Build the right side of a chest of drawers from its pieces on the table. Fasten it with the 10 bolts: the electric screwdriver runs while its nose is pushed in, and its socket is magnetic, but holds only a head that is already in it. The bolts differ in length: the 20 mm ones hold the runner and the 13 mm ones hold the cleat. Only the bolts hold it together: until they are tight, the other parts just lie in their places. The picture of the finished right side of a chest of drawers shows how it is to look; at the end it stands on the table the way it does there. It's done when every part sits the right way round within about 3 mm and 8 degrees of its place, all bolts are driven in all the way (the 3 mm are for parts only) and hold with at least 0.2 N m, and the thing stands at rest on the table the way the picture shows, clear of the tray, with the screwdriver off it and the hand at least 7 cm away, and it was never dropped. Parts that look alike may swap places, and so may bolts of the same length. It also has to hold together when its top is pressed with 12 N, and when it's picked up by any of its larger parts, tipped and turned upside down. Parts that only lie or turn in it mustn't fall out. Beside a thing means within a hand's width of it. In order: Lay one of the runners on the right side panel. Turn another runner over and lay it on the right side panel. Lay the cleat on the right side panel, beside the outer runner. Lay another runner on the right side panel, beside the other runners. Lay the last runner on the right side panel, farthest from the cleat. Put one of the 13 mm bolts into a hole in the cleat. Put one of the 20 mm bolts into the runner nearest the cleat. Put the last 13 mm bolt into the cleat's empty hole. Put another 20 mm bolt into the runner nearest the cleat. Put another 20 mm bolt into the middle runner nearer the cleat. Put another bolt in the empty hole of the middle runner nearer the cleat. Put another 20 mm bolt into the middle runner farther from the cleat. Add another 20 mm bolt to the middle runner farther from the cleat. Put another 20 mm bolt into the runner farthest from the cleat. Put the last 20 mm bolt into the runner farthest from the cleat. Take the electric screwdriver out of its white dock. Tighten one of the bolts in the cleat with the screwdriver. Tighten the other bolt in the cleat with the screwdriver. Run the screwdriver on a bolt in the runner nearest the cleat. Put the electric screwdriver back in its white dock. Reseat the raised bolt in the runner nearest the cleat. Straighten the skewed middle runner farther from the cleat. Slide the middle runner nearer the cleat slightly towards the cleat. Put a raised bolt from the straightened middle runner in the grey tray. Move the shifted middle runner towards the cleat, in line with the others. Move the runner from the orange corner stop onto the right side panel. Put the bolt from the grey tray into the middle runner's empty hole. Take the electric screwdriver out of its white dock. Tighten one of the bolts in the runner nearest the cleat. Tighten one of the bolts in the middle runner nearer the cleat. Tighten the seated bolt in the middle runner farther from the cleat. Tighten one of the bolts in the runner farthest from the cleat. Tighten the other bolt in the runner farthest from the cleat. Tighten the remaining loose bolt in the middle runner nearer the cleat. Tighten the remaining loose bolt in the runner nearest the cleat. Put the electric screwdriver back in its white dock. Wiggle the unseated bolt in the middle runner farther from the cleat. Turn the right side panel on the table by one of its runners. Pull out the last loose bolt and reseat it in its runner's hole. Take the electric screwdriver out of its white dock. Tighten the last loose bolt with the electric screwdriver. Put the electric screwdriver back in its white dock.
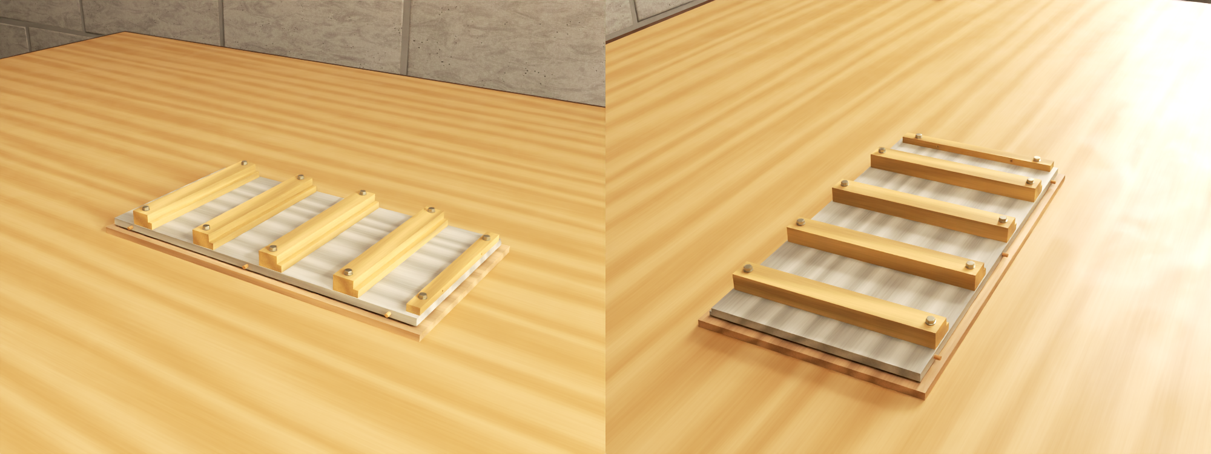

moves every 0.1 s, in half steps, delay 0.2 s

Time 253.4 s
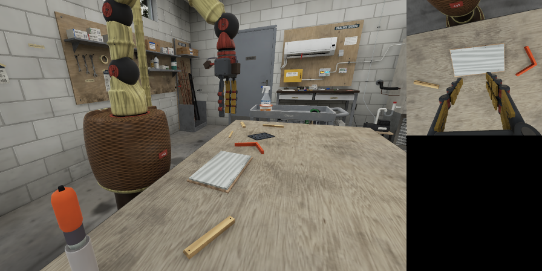C517 R519533423501600501554499584057e446393452

R490514464500514500500
R487514456500524500500
R483516442500538500500
R481514426498556499500
R479514415498572499500
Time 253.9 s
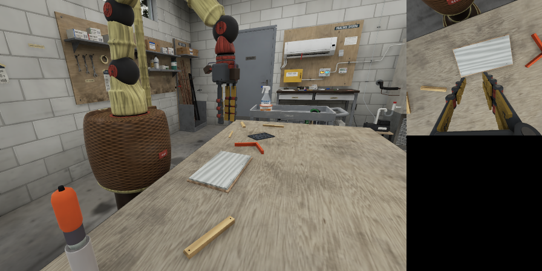C517 R517537413501600500567499574044e449395447

R476512405498584499500
R474512400500590500500
R474512400499592502500
R473514402497590501500
R474516406497586501500
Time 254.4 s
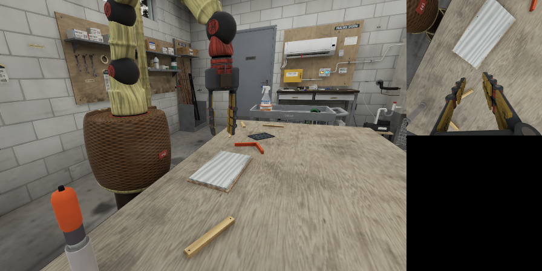C517 R512542389501600500599499511044e451399436

R474524411498576499500
R476538416498562499500
R481554422497548501500
R481570431497534501500
R483580438497524501500
